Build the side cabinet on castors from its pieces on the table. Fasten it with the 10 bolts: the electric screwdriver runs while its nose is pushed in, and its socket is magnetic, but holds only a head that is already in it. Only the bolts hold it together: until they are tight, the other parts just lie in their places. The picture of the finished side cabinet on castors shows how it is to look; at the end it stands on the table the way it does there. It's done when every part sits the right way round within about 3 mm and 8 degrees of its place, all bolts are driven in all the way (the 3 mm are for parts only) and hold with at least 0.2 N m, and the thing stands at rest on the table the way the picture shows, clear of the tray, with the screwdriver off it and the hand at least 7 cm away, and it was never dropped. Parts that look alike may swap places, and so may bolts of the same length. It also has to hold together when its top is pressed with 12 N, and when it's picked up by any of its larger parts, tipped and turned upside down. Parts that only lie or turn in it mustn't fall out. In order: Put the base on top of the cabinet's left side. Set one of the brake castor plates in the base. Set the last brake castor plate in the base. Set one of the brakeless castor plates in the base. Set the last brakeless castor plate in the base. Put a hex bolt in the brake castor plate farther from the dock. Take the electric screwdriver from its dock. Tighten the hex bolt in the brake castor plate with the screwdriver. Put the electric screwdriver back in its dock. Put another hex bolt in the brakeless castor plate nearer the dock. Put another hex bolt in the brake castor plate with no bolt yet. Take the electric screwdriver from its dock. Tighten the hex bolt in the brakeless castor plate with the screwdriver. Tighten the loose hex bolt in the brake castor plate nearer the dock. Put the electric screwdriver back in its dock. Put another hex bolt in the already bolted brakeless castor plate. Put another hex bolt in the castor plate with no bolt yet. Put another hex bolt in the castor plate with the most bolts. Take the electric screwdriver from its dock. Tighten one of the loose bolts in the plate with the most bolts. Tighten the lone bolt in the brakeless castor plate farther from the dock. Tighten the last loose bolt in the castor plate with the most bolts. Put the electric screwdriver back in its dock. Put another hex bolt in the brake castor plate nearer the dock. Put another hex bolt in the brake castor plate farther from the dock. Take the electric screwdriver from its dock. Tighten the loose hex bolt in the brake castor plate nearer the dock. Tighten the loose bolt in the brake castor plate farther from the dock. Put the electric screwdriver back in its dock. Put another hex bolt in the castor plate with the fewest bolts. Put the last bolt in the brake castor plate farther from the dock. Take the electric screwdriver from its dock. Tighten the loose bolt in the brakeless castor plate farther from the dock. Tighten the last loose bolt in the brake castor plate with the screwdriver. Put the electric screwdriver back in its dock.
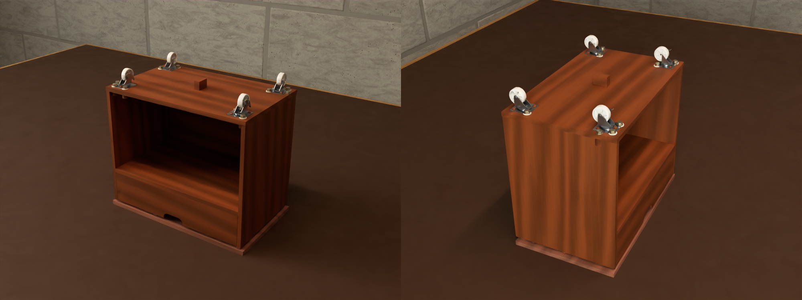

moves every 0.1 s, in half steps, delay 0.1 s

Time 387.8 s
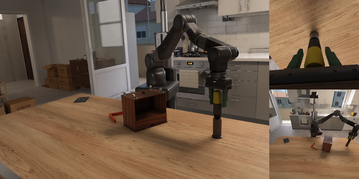C512 R590582502501600501446500584057e571483584

hold
hold
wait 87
R499488502
R499470502
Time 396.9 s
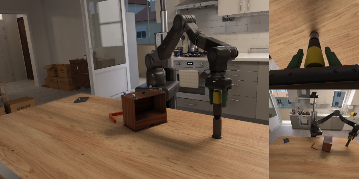C512 R590581502501600501446500584057e571483584

R498446503
R498424503
R494414511499502502500
R481418528499508507500
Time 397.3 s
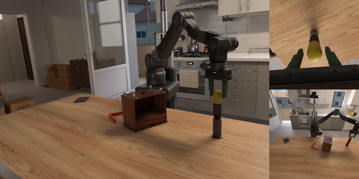C512 R590568502501600500446500584057e570478587

R464434550500516510462
R448460571500522513500
R438482583501524516500
R435494587501524516500
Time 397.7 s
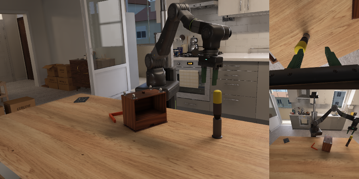C512 R581557514493600501458497591045e566466596

R434498585501524516500
R432502584501524516500
R431504583501524516500
R429502584501524516500
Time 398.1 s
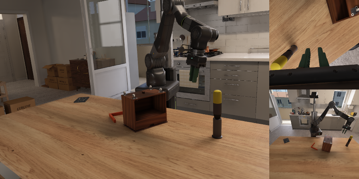C512 R566557533482598503476493597019e560455608

R428502583503522515500
R429506582503522515500
R430508580502522514500
R429508582502522514500
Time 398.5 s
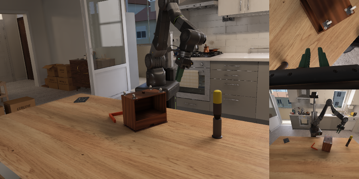C512 R551559550472596508494490599019e555448617

R429508582503522515500
R431510583503522515500
R431510583503522515500
R429510582505522514500
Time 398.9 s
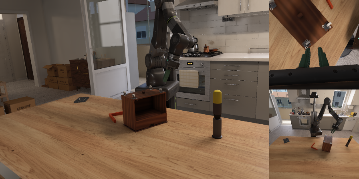C512 R535561568464592515512488599019e550444625

R429510579505520514500
R429510579505520514500
R427510580505520514500
R427510580505520514500
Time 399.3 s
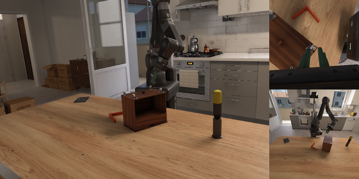C512 R519563586458588524529487595019e545441629

R429510579505518514500
R429510579505518514500
R429512579506518512500
R428512576504518511500
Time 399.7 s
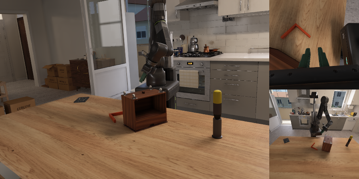C512 R504566604454582534544488589019e540440631

R428512576506518512500
R428514576506518512500
R428516576506516512500
R428514576506516512500
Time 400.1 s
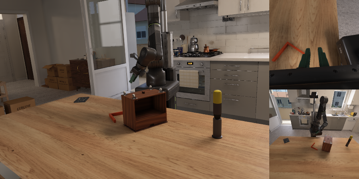C512 R488569620453577543557488582019e533441629

R430514574506516512500
R428516573506516512500
R426518572507516511500
R425516571505514509500
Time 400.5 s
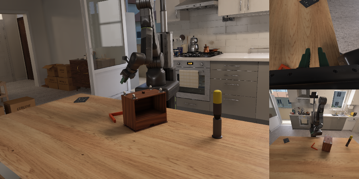C512 R472572637454571553567490573019e520444624

R426516572505514509500
R428516573507514511500
R428518570507514511500
R426518569507514511500
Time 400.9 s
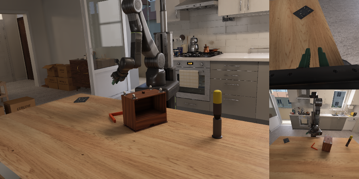C512 R456576653456565562576491564019e500449624

R426518569505514509500
R426518569505512509500
R423518570508512509500
R422518568507512508500
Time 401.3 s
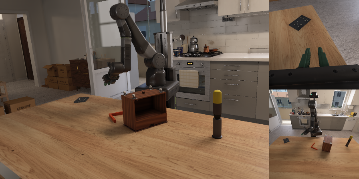C512 R440580669459560569583493555019e479456632

R422518568507512508500
R423518570507512508500
R424522568507512508500
R426524566507512508500
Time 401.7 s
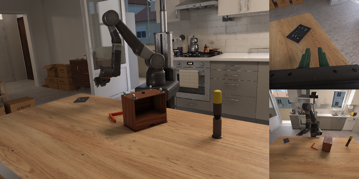C512 R423585684464555576588495546019e463464643

R425524564508512506500
R425524564506512505500
R425526564506510505500
R425528564505510506500
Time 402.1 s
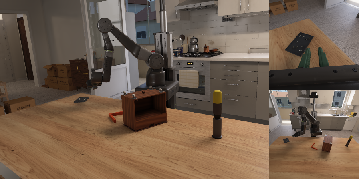C512 R407591698469550581593496537019e451474653

R425530564505510506500
R425530564506510505500
R427532562505510504500
R429536562505510504500
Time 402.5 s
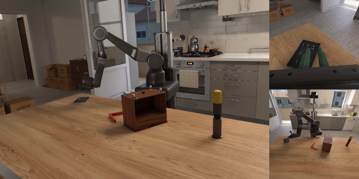C512 R391598713475545585596498529019e442487663

R433540560505510504500
R441542553505508504500
R451540543503506502500
R463538535503506502500
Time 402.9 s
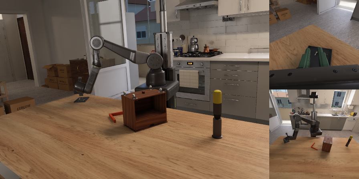C512 R377607725480542588597499522019e434502670

R476534524
R488526516502502501500
R494516511
hold
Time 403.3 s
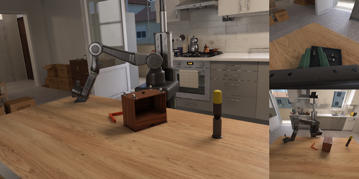C512 R372614730483541590598499519019e431513673

hold
hold
R501498498
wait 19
R503498500500500500491
R502502504
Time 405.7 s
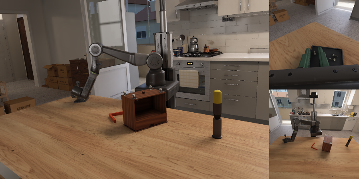C512 R372614730482541590598500519019e430514674

R501506511
R501508511
R502508504
R502506501
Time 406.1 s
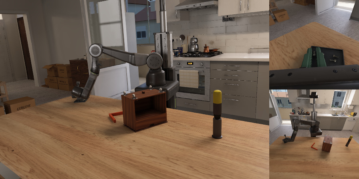C512 R372616732482541590598499519010e430516675

R502504501
R502502501
R503502500
R503502500
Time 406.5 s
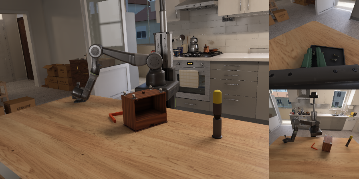C512 R372617732482541590598500519010e430517675

R501502498
hold
R503502500
hold
hold
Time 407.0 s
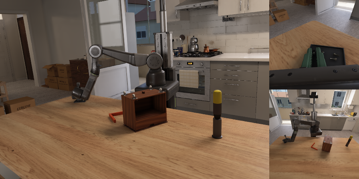C512 R372618732482541590598500519010e430517675

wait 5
R502500501
R502500501500500500503
R502500501500500500503
R502500501498500499489
hold
hold
hold
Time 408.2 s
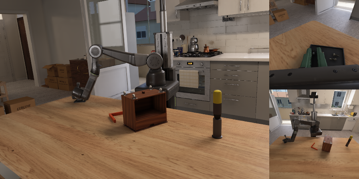C512 R372618732483541590598499519012e430517675

hold
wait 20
R504484498
R506464495498498499500
R516442482497492490500
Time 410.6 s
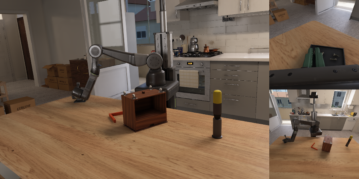C512 R372617732483541590598499520006e430516675

R532430469495488484500
R543428455495488481500
R553434445496486479500
R558442439494484478500
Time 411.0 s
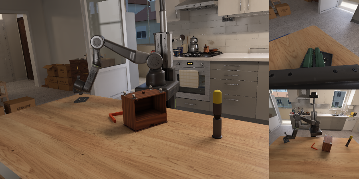C512 R378603726480546587596490528006e436499672

R562448437494484478500
R564454433494484478500
R566458432494482475500
R567462430494482475500
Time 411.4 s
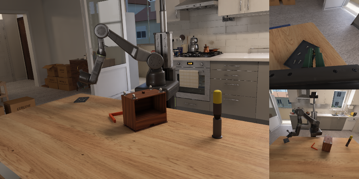C512 R391591712477553582588476540006e446481664

R568466429493482477500
R569468427493480477500
R570468426493478477500
R572472424493478477500
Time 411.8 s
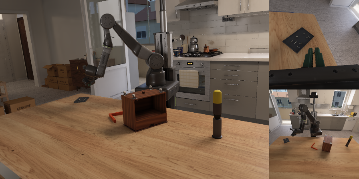C512 R405584696475561575576464554006e458466655

R572474424494478475500
R572474424494478475500
R572474424494478475500
R572476424493476477500
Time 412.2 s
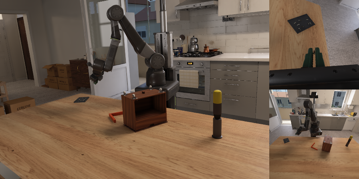C512 R421578679474569568557455568006e474455646

R573478422493474477500
R572478424494474475500
R572478424494474475500
R572480424492474474500
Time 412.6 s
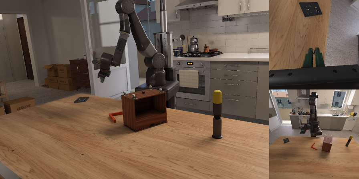C512 R437573662474576559534450579006e491447640

R573482425492472474500
R570484426493472477500
R570484426493472477500
R570484426494472475500
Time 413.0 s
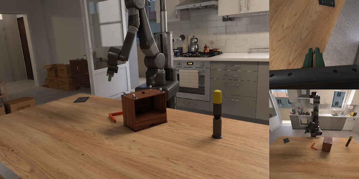C512 R452569646476583550508450586006e507441639

R570484426493472477500
R569484427493472477500
R569486427493472477500
R566488427493470477500
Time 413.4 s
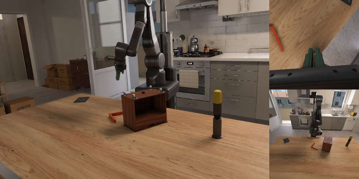C512 R468565630480589541480455587006e519438641

R565488429494470478500
R567488430494470478500
R567490430493470477500
R567490430493470477500
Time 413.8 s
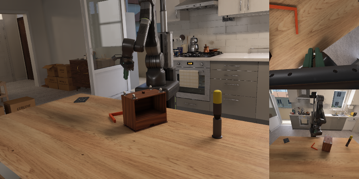C512 R482562614486593534454464581006e526437643

R565492429492470478500
R566494432493470479500
R566496432494470478500
R564498431493470477500
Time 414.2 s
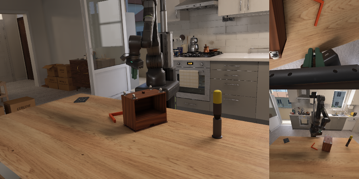C512 R497561600493596527432476569006e529437641

R564502431493470479500
R559506437492472481500
R553512445493474482500
R543518457494478485500
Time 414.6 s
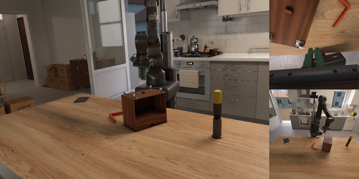C512 R511561585502598522416490553006e532439635

R532524469494484488500
R516524482496490492500
R506520492498494496500
R503512500
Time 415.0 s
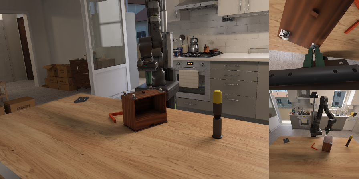C512 R518566578508598519409499541006e532441629

hold
hold
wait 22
R499500502
R499504502
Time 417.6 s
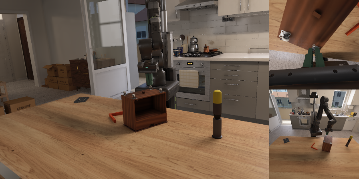C512 R518567578508598519409500541006e532442627

R500508500
R500510500
R500510503
R500510503
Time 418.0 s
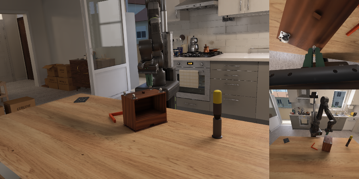C512 R518569578508598519409500541006e532442626

R499512502
R499512502
R500508503
R500504503
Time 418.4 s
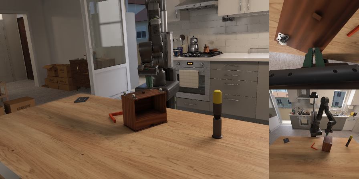C512 R518572578508598519409500541006e532443624

R499502502
R499502502
R502502501
R502502501
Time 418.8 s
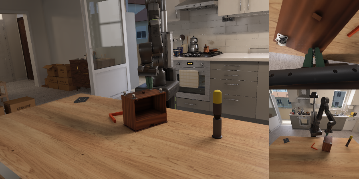C512 R518573578508598519409500541006e532443623

hold
hold
R499500502
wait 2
R500502503
